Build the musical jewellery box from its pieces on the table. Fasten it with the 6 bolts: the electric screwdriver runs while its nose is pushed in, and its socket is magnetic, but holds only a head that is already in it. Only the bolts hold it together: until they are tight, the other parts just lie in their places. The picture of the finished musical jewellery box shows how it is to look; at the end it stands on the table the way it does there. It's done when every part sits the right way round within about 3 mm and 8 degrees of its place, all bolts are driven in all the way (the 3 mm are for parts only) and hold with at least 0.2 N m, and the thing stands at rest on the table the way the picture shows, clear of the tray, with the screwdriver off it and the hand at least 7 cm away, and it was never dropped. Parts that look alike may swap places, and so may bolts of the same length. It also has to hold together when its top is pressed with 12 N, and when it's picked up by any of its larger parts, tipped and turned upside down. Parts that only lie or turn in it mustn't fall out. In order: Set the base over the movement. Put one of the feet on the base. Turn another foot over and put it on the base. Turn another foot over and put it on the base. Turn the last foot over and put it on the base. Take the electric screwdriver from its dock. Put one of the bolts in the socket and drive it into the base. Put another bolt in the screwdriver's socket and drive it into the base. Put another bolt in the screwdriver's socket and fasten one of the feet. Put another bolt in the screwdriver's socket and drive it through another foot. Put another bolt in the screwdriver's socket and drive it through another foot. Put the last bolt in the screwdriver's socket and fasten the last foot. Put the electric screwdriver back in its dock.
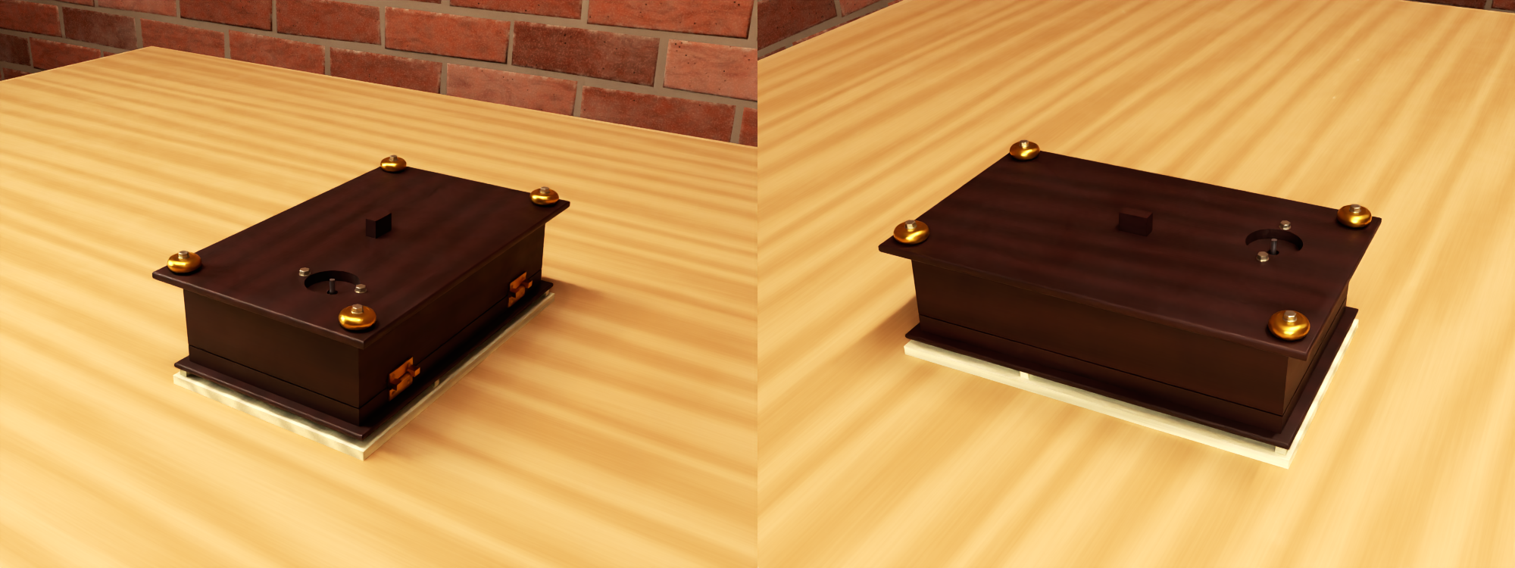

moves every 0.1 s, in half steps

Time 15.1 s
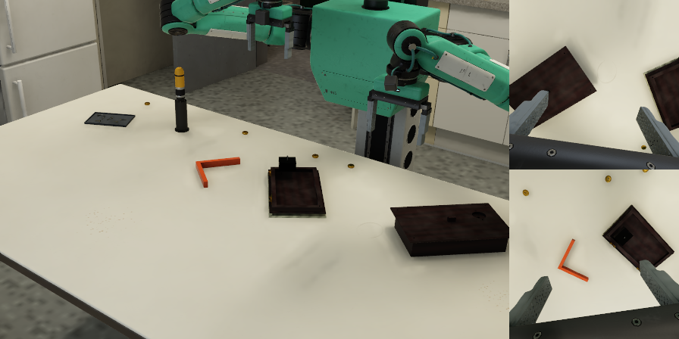C527 R510629675500600501580500440110e444615725 L578647579500600500420500560110e662631588

R501498503 L501498503
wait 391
R499500502
hold
hold
R500500504e497496503 L499500502e502490501
hold
Re495492502 Le504486502
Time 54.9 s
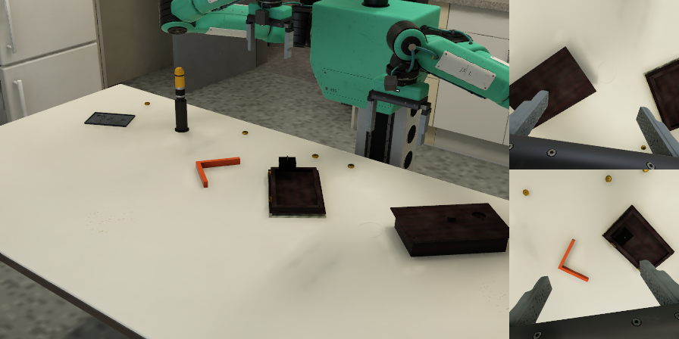C527 R510629675500600501580500440110e443614726 L578647579500600500420500560110e663630588

Le504484502
Re494488504 Le506480502
Le506482502
Le506478502
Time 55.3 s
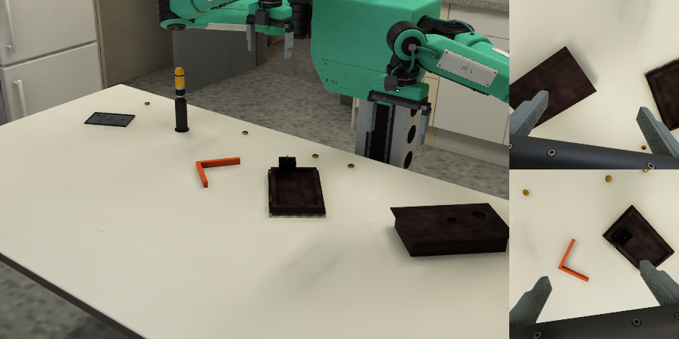C527 R510629675500600501580500440110e442611726 L578647579500600500420500560110e664626589

Re496490505 Le506476502
Re496488505 Le506476502
Re496484505 Le506474502
Re495484507 Le506472502
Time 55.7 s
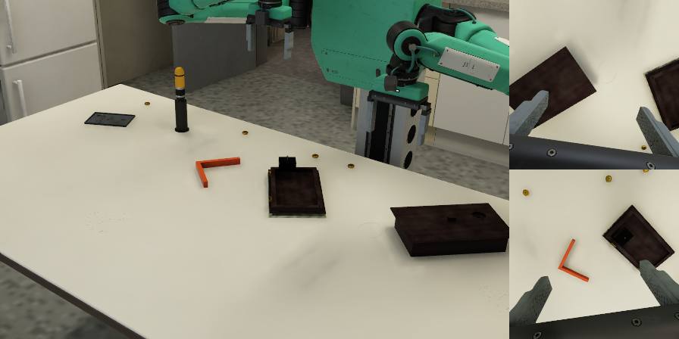C527 R510629675500600501580501440110e441607728 L578647579500600500420500560110e666620589

R501500503e495484507 Le505472504
Le505472504
Le503472503
Le503474503
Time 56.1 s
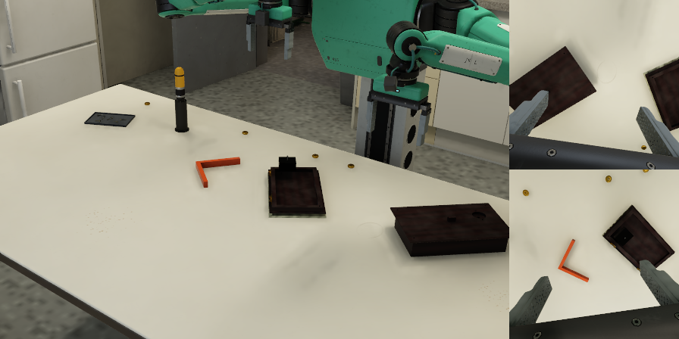C527 R510629675500600501580500440110e441603729 L578647579500600500420500561110e668614590

Le503474503
Le503474503
Le501476503
Le499478502
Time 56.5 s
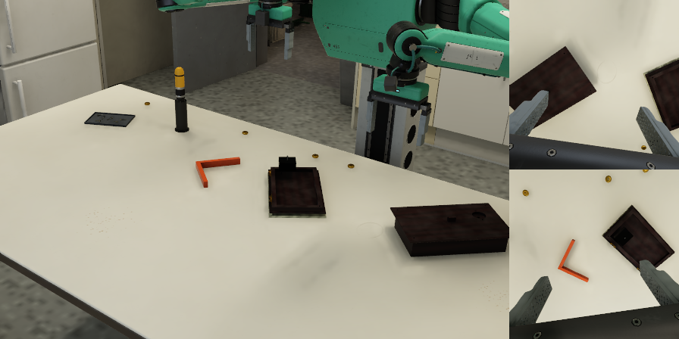C527 R510629675500600501580500440110e440599731 L578647579500600500420500560110e669608591

Le499480502
R499496502
L500496504e498484499
hold
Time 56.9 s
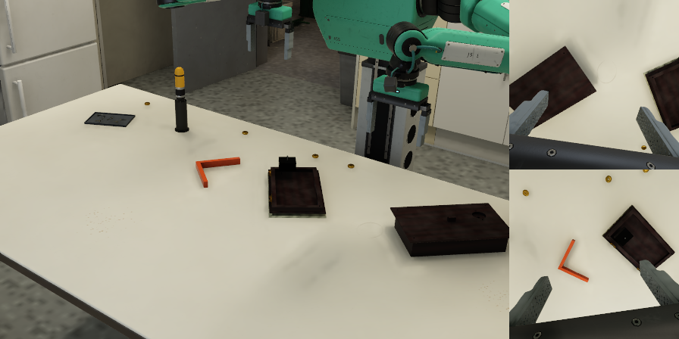C527 R510629675500600501580500440110e440597732 L578648579500600500420500561110e670604591

R501496503 Le497486501
hold
L499496502
hold
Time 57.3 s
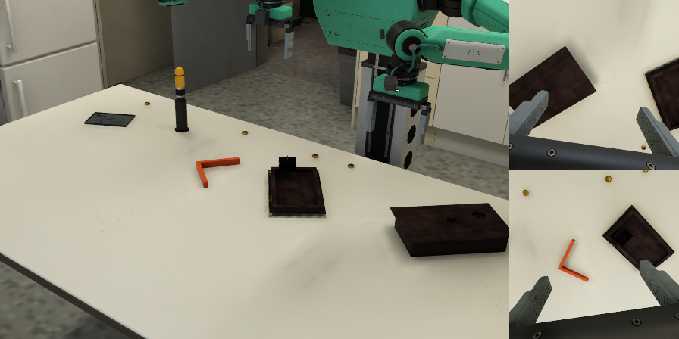C527 R510629675500600501580500440110e440596732 L578647579500600500420500561110e670602592

hold
hold
hold
hold
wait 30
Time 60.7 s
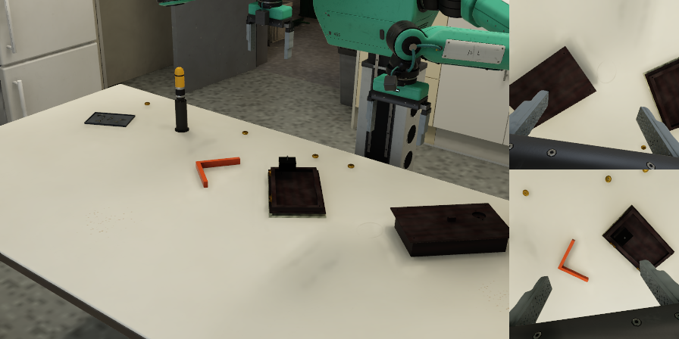C527 R510629675500600501580500440110e440596732 L578647579500600500420500561110e670602592

L512504503500504500500
L526514504500510500483
L548526504500522500500
L567538506500536500460
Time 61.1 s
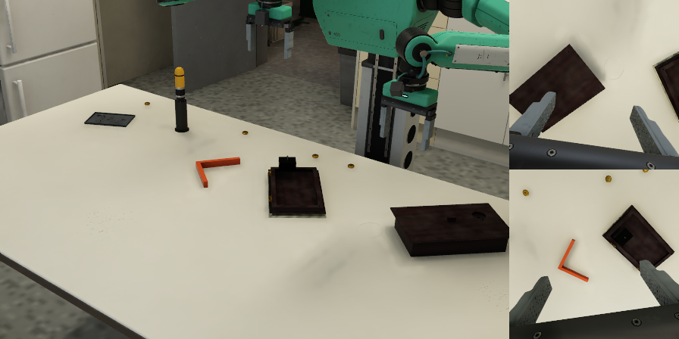C527 R510629675500600501580500440110e440596732 L585652579500600500429500570083e676602594

L579548507500550500464
L585550504499560502460
L585552504499564502473
L586554505498562499500e564478544
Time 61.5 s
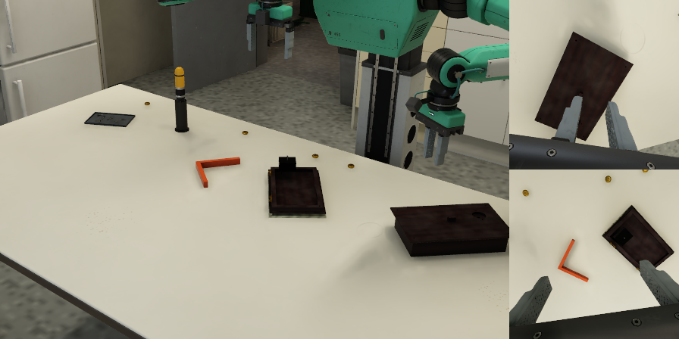C527 R510629675500600501580500440110e440596732 L604664580499600500466500594030e692600603

L582556505498552499500
L576558505500536500500
L554554505500522500500
L526544504
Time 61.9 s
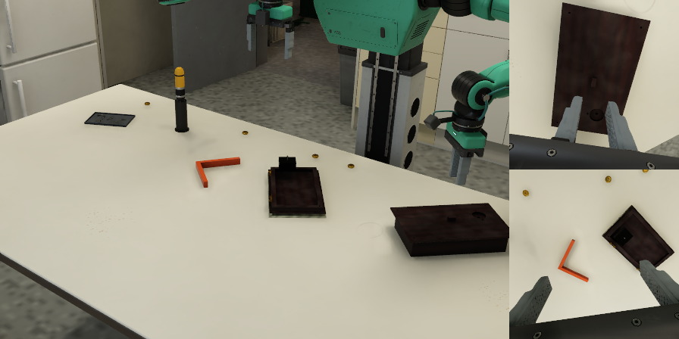C527 R510629675500600501580500440110e440595732 L618676581499600500490500600030e703596611

L507528503
L499510502
hold
hold
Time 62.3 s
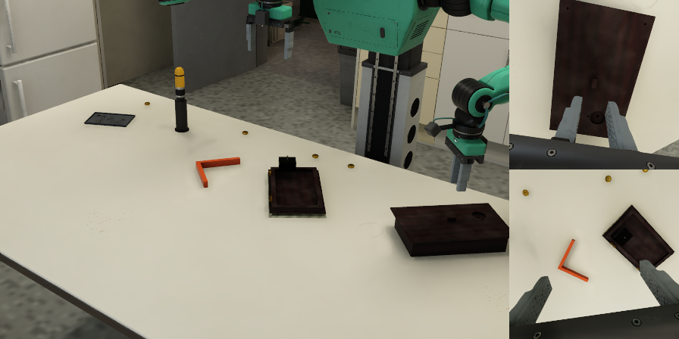C527 R510629675500600501580500440110e440595732 L618679580499600500490500600030e703597611

hold
hold
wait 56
L501500503
L500516504
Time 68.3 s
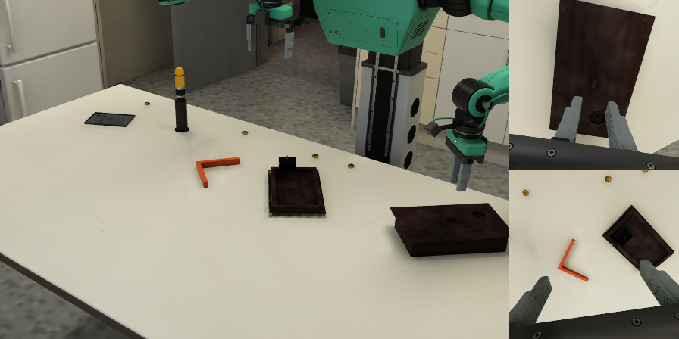C527 R510629675500600501580500440110e440595732 L618679580499600499490500599030e703597611

L500534506
L500546504
L501556503
L501562503
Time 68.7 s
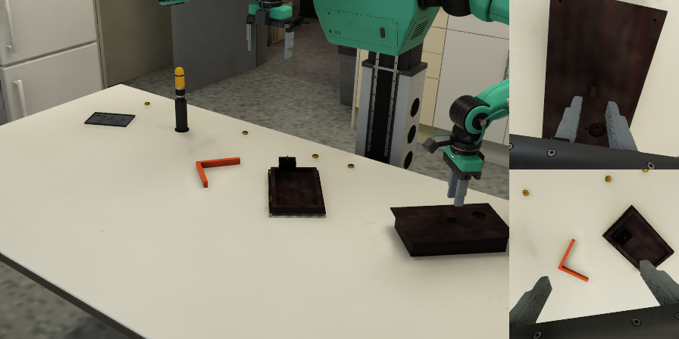C527 R510629675500600501580500440110e440595732 L618691581499600500490500600030e701600610

L501560503
L501546503
L501532503
L501518503
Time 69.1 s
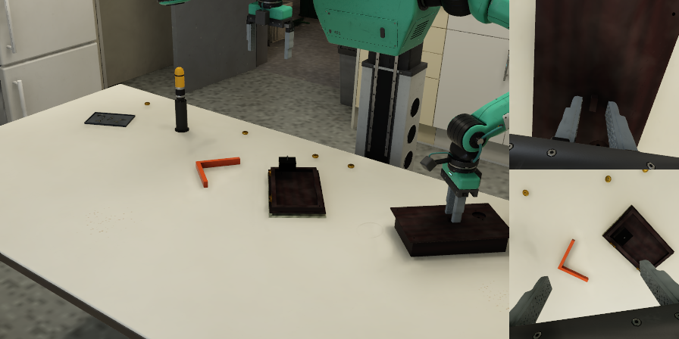C527 R510629675500600501580500440110e440595732 L618701581499600500490500599030e698604609

L499510502
L499504502
L499500502
hold
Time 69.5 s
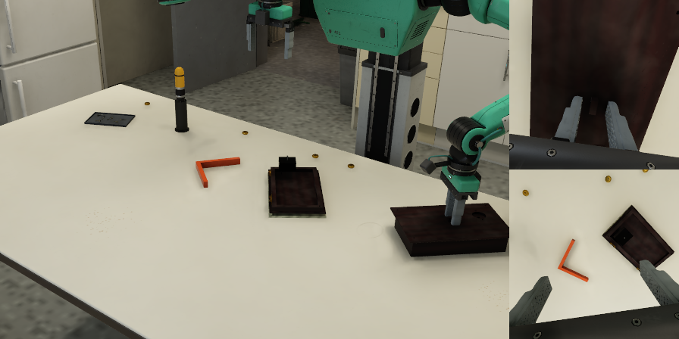C527 R510629675500600501580500440110e440595732 L618702581499600500490500599030e698605609

L499498502501500498470
hold
hold
hold
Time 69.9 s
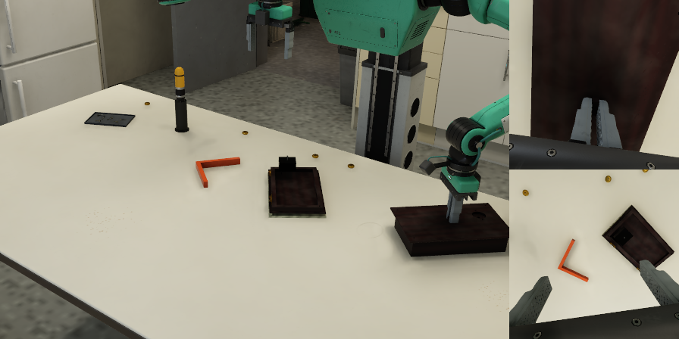C527 R510629675500600501580500440110e440595732 L618702581500600500490500599008e698606608

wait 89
L498496504
R492508503e495498511 L500482504500498500500
R481520505e492490525 L498466506499496502500
R465536505 L487440510497486501500e505480498
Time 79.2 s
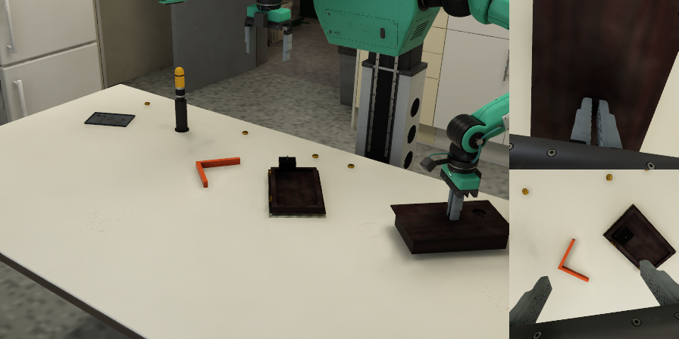C527 R508631675500600501580501440110e439594735 L618699581499600500488500599008e699604609

R453552504e492518546 L475426520500476500500
R445564503 L456424529500466500500
R443568503 L440430536500458500500
R443572503 L431444543500450500500
